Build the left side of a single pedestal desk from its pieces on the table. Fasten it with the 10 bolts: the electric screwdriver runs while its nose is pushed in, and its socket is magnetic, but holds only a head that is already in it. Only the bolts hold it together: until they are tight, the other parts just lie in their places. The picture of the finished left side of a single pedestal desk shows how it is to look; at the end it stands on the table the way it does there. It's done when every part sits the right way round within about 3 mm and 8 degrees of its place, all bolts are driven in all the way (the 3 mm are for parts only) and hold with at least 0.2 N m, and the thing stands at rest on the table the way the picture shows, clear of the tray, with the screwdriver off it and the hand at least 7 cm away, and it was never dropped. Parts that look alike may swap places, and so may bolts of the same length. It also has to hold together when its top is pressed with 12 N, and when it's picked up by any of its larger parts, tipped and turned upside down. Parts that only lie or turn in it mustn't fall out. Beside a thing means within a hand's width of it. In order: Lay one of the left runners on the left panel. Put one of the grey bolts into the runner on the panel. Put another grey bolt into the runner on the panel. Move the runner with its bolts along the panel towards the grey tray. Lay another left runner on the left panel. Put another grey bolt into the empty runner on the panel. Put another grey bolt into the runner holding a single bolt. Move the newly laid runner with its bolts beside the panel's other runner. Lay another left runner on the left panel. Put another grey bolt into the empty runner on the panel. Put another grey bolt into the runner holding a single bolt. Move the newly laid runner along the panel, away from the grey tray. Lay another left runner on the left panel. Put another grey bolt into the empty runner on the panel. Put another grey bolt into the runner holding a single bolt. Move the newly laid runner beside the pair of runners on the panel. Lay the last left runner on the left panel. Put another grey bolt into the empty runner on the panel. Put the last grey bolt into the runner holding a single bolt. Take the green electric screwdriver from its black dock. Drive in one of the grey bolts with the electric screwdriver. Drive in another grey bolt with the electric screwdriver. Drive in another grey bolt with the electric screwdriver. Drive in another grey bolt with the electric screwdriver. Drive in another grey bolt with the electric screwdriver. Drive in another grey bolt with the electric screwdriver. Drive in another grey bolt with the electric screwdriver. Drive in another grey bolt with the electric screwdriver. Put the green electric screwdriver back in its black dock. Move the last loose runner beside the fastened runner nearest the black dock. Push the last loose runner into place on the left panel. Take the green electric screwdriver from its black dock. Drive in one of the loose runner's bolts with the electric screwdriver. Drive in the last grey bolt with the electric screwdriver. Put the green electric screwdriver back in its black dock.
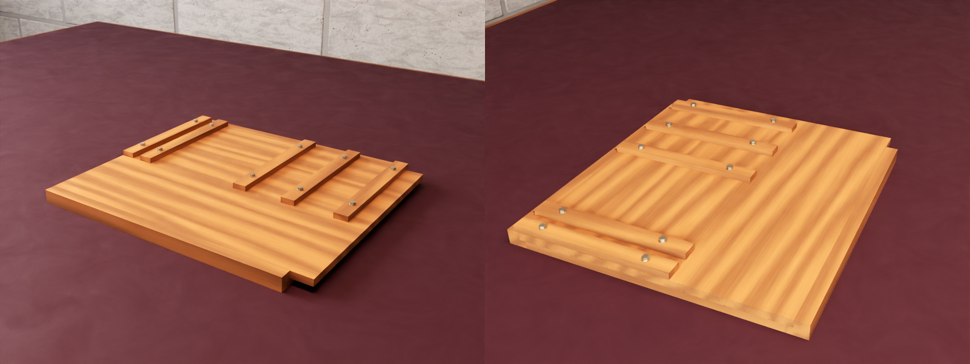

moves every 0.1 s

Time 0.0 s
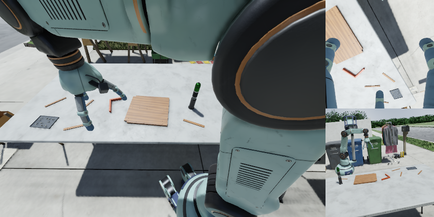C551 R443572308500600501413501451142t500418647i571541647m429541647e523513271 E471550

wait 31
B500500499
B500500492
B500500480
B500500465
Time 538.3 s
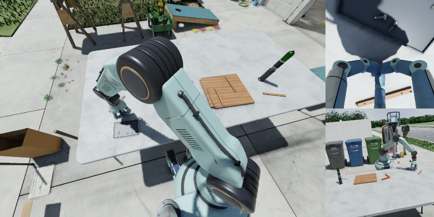C562 R433661322500600500400500495000t500492633i507504631m493504633e491542289 E486562

R500510500
R500507500
R500504501
hold
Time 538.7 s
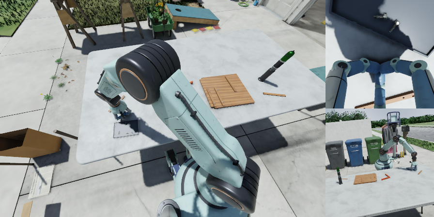C562 R433664322499600501400499495000t500493633i507504631m493504633e490544290 E486562

R500501500
hold
Rt500504498
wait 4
Rt500508494i491494494m511493490
Rt500514488i484490486m519489482
Rt500518484i480488480m523487475
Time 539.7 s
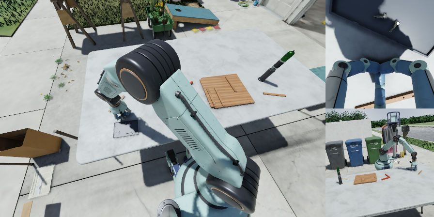C562 R433664322499600501400499495000t500493633i506503630m494504633e490544290 E486562

Rt500517485i481489482m522487477
Rt500509493i490494492m512493490
Rt500499500i500500501m500500499
Rt500497500i502501501m498501500
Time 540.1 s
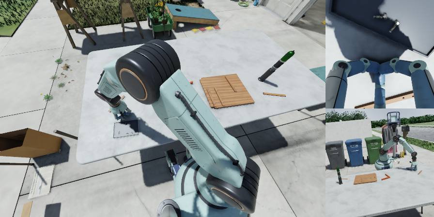C562 R433664322499600501400499495000t500492634i506503630m493504634e490544290 E486562

Rt500496500i504502500m497502500
Ri503502500
Rt500499500m499501500
Rt500498500i503502501m497501500
Ri504502501m498501500
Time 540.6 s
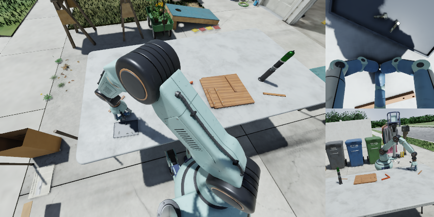C562 R433664322499600501400499495006t500488634i509505630m490506634e490544290 E486562

hold
Rt500498500i503502501m499501500
R500498500498498499500t500498499i504503501m498501499
R499494501497495499500i505503502
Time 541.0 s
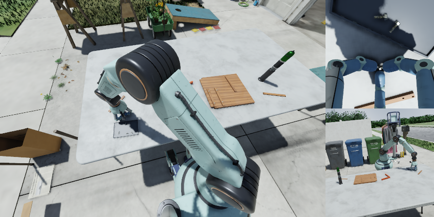C562 R433663322500600499400500494013t500486633i513508631m488507633e490544290 E486562

R498491503493488500500i500500501
R497489504488478501500i498499501
R496490505485472502500i497498500
R495491506484471503500
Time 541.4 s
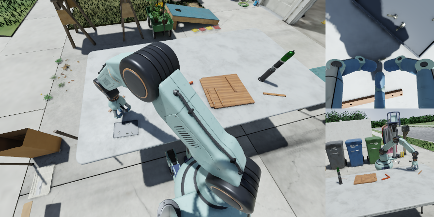C562 R432659323501599484406496466014t500485633i514508633m487508633e490547294 E486562

R496493505486475504500
R497496503489482504500
R498498502493489502500
hold
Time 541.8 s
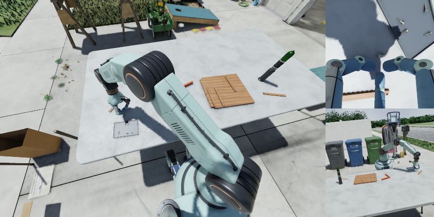C562 R430657325504595468420484442013t500485633i513507632m487508633e488555298 E486562

hold
hold
hold
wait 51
R501501499500505500500
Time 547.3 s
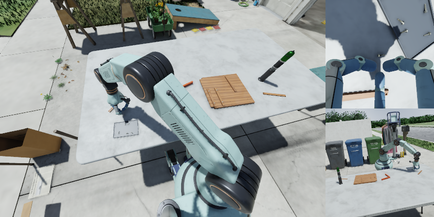C562 R430657325504595468420484442013t500485633i513507632m487508633e488556298 E486562

R502503498501513500500
R504504496501522500500
R506506494501531500500
R506508494500534501500
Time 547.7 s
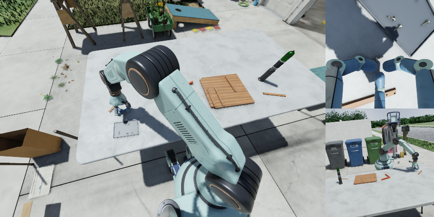C562 R432659323494595470406485470013t500485633i513507632m487508633e492550298 E486562

R505509494499531501500
R504509496498521500500
R502508498499510500500
R501505500
